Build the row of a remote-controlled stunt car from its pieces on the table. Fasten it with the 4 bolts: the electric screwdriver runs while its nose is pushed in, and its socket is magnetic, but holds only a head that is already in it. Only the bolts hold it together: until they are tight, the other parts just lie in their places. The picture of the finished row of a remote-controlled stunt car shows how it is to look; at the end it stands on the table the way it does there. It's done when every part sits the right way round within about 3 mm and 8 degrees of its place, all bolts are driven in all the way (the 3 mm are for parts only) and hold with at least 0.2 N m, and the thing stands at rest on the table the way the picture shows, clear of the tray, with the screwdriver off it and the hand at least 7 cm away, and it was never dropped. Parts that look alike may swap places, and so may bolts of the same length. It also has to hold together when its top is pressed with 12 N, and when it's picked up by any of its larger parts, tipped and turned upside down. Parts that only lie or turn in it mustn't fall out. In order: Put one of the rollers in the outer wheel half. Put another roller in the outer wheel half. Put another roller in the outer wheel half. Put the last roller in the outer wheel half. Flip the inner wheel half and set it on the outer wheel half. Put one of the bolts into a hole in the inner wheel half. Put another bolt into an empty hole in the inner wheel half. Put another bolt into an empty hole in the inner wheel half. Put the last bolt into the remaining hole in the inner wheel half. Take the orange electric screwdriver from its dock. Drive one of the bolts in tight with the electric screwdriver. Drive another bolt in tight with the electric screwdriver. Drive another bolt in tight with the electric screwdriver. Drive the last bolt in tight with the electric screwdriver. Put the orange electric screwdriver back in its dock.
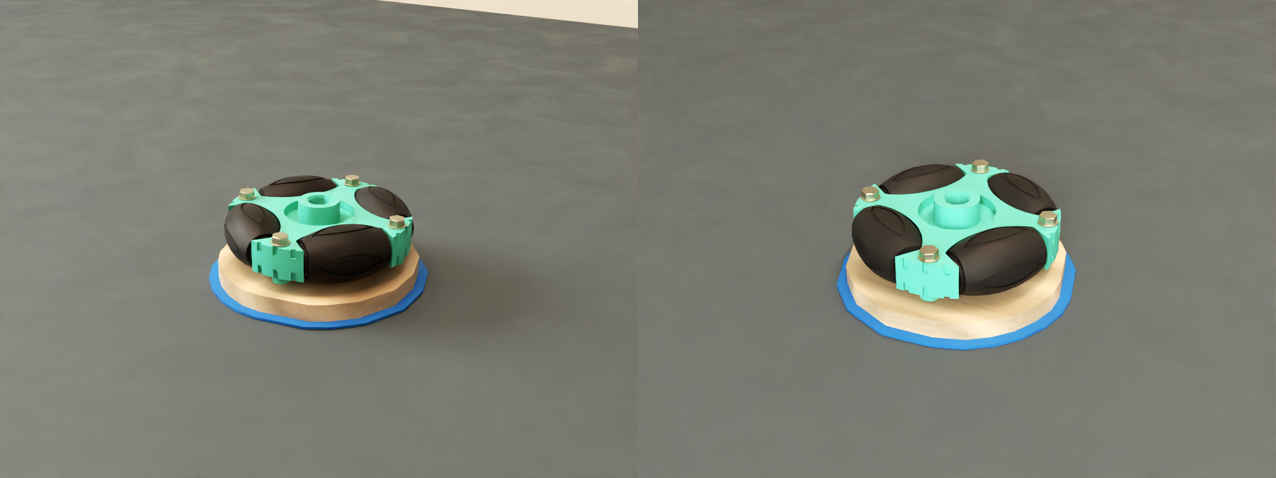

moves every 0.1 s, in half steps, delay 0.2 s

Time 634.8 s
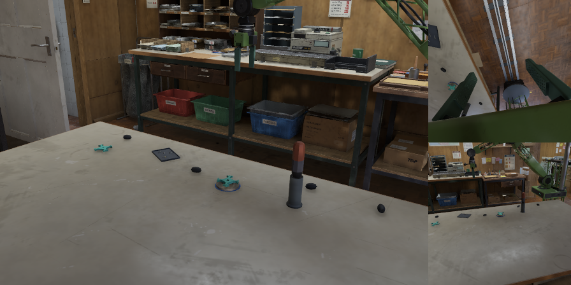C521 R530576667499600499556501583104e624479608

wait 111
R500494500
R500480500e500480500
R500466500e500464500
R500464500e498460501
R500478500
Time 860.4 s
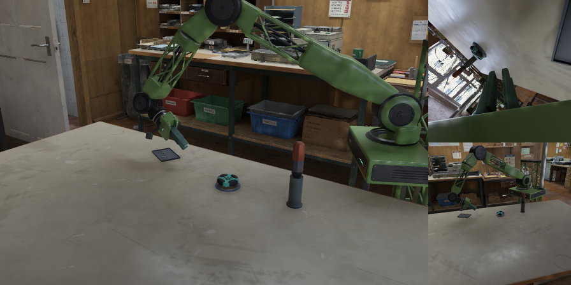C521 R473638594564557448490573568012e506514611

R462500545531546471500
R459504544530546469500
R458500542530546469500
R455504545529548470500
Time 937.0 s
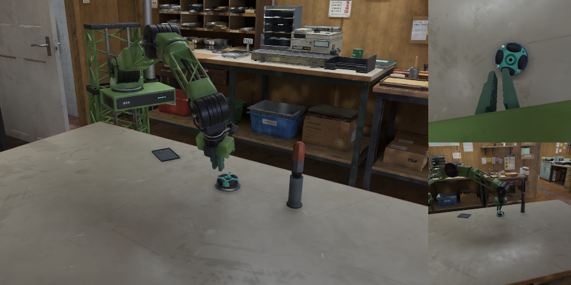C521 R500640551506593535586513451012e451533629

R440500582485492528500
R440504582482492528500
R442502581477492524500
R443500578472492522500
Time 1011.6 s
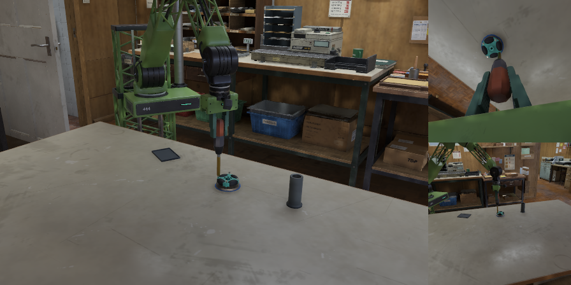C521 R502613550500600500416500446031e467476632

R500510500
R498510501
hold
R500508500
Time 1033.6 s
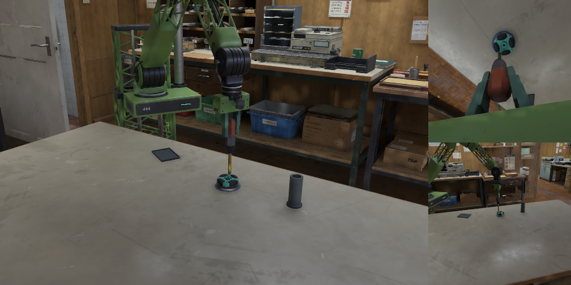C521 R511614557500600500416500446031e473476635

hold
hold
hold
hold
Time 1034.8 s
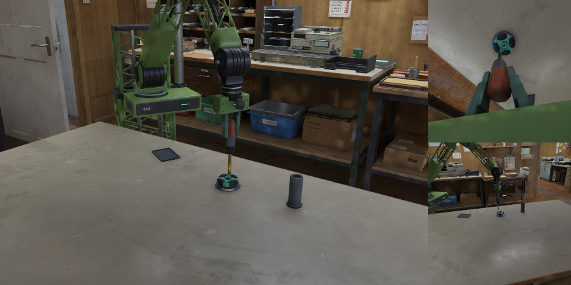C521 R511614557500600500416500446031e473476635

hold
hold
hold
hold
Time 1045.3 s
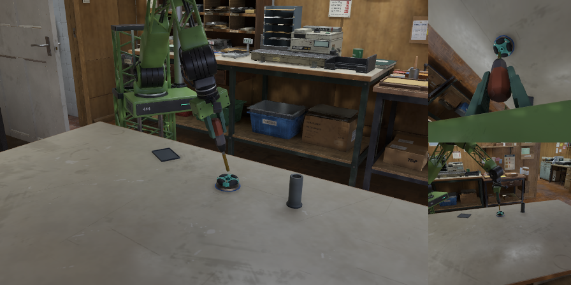C521 R504608545518598513418522447031e461480626

R517496482487500520500
R513496487491500512500
R509498492494500509500
R506498494496498505500
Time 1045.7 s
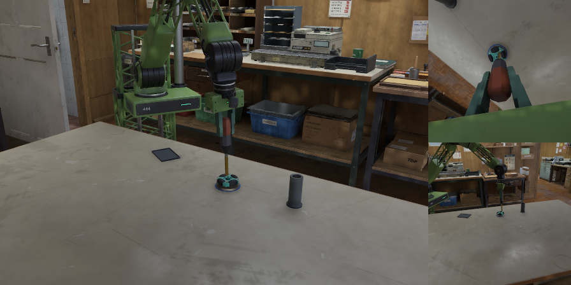C521 R508608541502600503416504446031e469481628

R504498495498498504500
hold
hold
hold
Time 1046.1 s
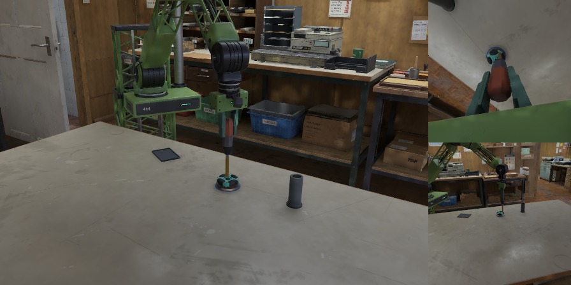C521 R509608540499600501416500446031e471482628

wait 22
R499502503
R499506506
R499510506
R498508504500502500500
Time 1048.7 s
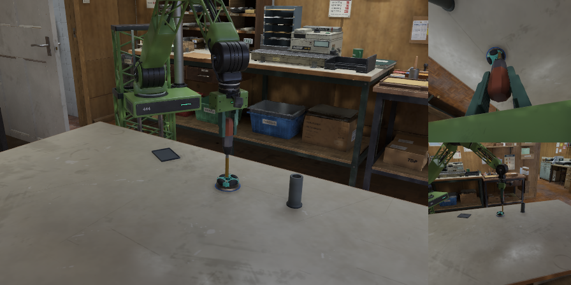C521 R508608540499600501416500446031e471482628

R498506501
R499502498
R499502498
R500504500
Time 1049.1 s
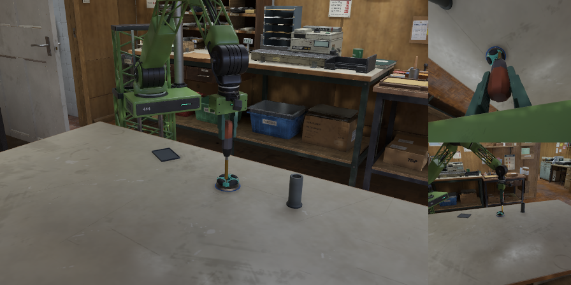C521 R508610541499600501416500446031e471482627

R500504500
R500504500
R498502501
R498504501
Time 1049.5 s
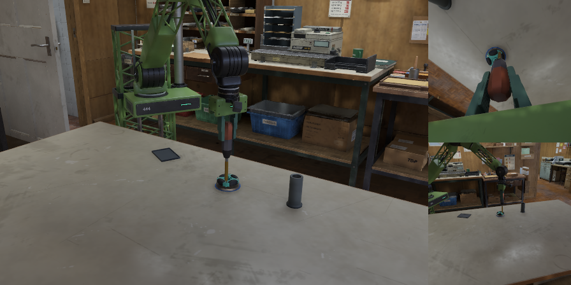C521 R508612541499600501416500446031e471483627

hold
R500506500
R500508500
R500508500
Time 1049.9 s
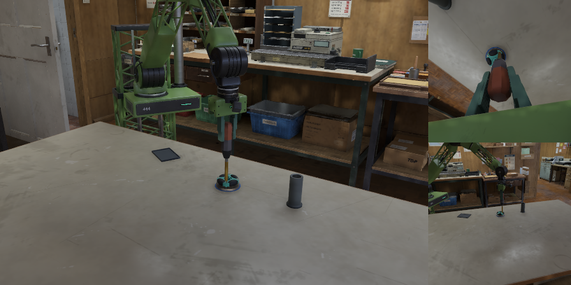C521 R508612541500600501416500446031e471483627

R500508500
hold
R501508502
hold
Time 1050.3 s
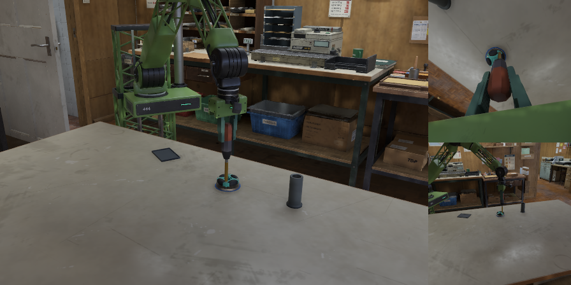C521 R508612541500600501416500446031e471483627

R500508500
R500508500
hold
hold
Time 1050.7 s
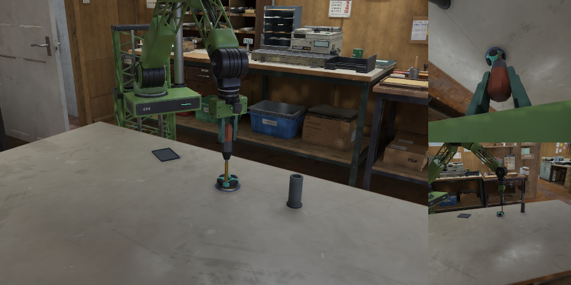C521 R508613541500600501416500446031e471483627

hold
hold
hold
R500508500
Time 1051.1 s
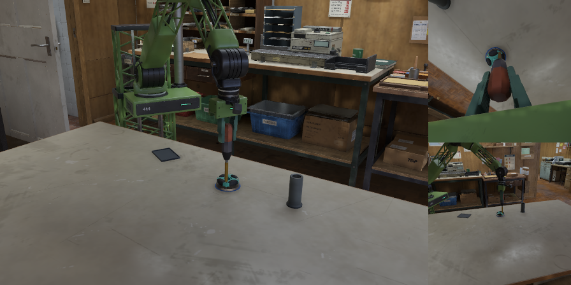C521 R508613541499600501416500446031e471483627

R500510500
hold
hold
hold
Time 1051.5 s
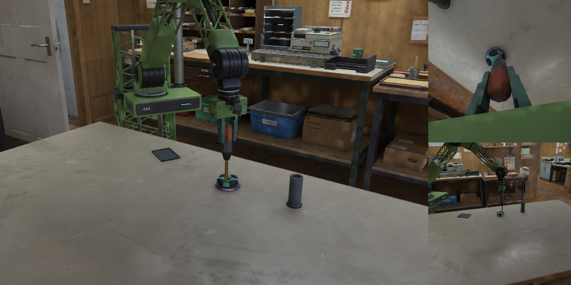C521 R508613541499600501416500446031e471483626

R498510501
hold
hold
R500508500
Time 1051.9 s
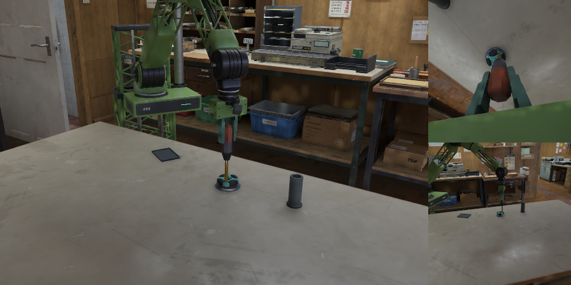C521 R508614541500600500416500446031e471483627

hold
hold
hold
hold
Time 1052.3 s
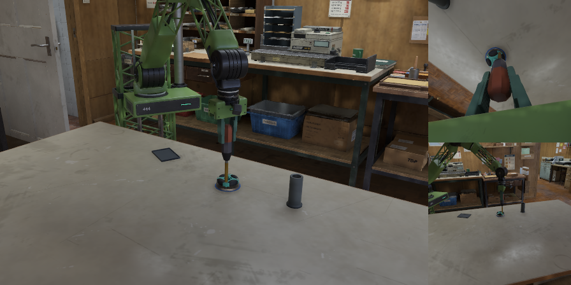C521 R508614541500600500416500446031e471483626

R501510502
hold
hold
hold
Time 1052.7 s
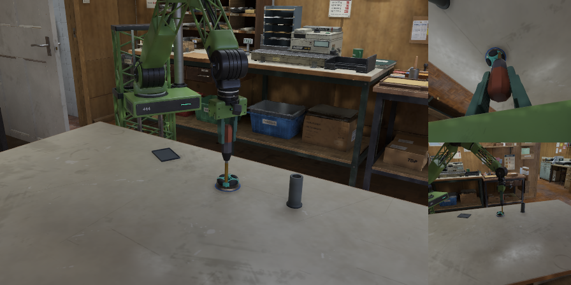C521 R508614541499600500416500446031e471483627

hold
R500510500
hold
hold
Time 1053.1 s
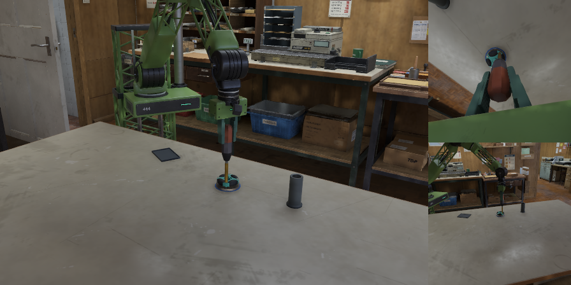C521 R508614541499600500416500446031e471484626

hold
hold
hold
hold
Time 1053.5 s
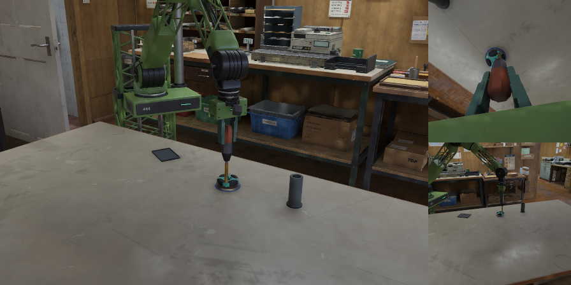C521 R508614541499600500416500446031e471484626

R500510500
hold
R499510498
hold
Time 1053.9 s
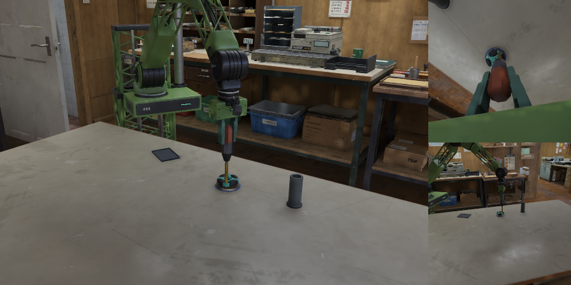C521 R508614541499600500416500446031e471484626

hold
hold
hold
hold
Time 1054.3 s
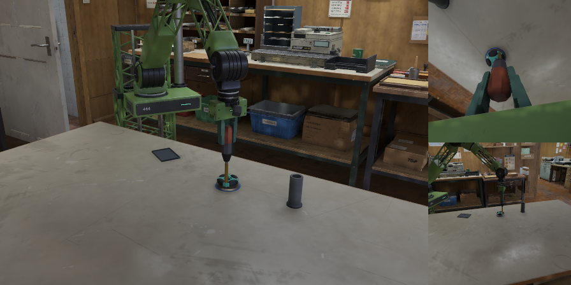C521 R508614541500600501416500446031e471484626

hold
hold
R500510500
hold
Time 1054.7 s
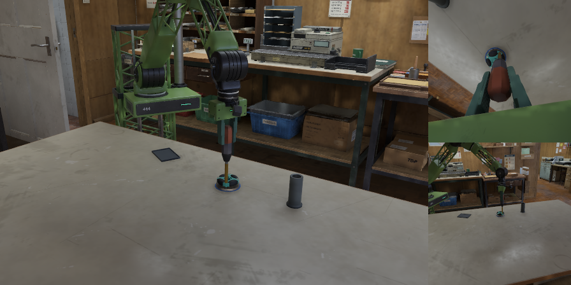C521 R508614541500600501416500446031e471484626

hold
hold
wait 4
R504508502498500504500
R514504508491500512500
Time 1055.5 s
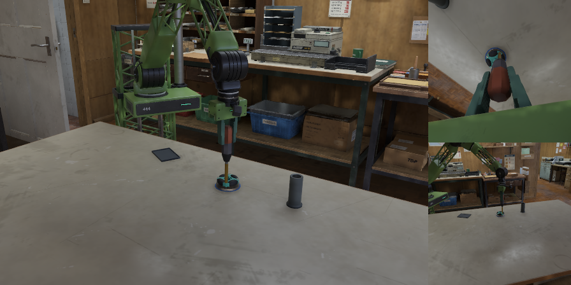C521 R508614541500600501416500446031e471484626

R525502513487500520500
R531506516485500526500
R532512518482500528500
R532512520482498528500
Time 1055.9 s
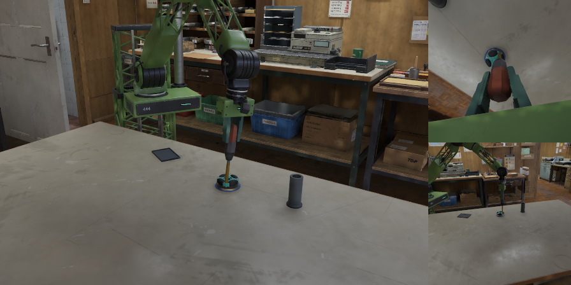C521 R513614543485599492417484447031e479483630

R532514520482498528500
R530518519482500528500
R524516516484500524500
R512510509493500511500
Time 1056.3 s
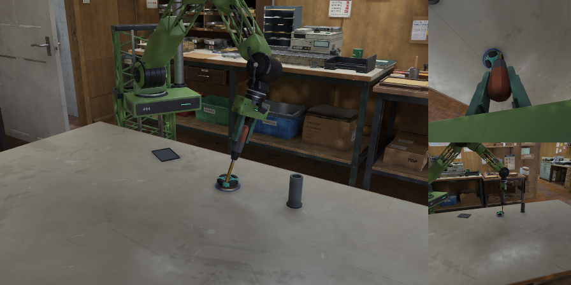C521 R519616548465591478423459451031e492486636

R505500504
R502494503
R502494503500500500500
hold
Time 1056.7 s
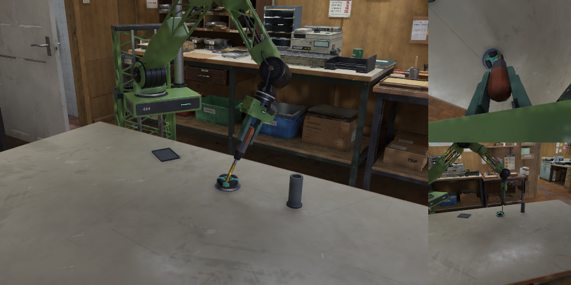C521 R521616549461588475425453452031e496487637

R502496499
hold
hold
hold
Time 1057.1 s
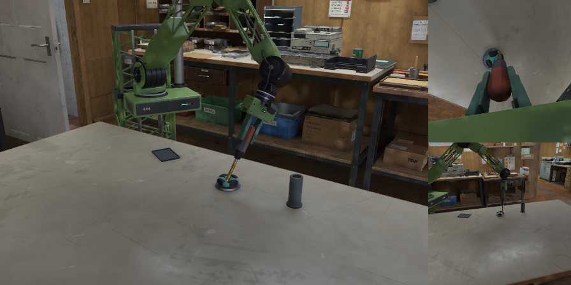C521 R521616549460588475426453452031e496487637

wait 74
R500494500
R500488500
R500478500
R498468497502500499500
R500456493504500495500
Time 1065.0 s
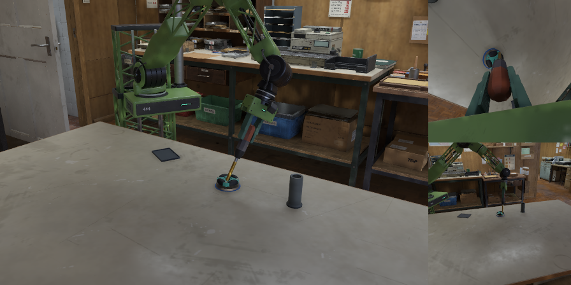C521 R521614549460588475426453452031e495486638

R507444489506500491500
R521438480507500489500
R540442466509500485500
R556450454510500482500
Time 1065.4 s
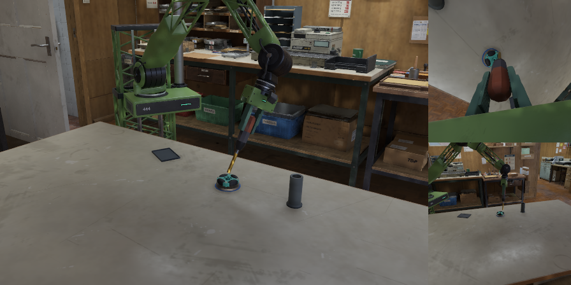C521 R523604547465591478423459451031e491482640

R562462445512500481500
R563472442512500481500
R563480442512500481500
R564482444512500481500
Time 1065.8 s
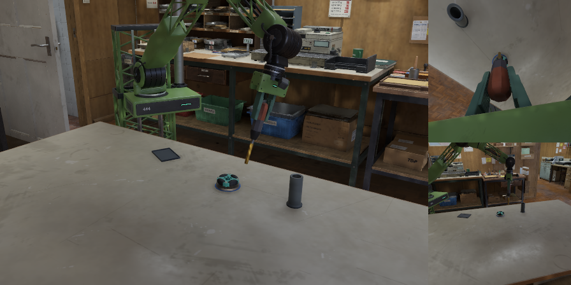C521 R535594537478597487419474448031e492489633

R565482446510500482500
R562488448508500483500
R556492454508500486500
R548498461507500489500
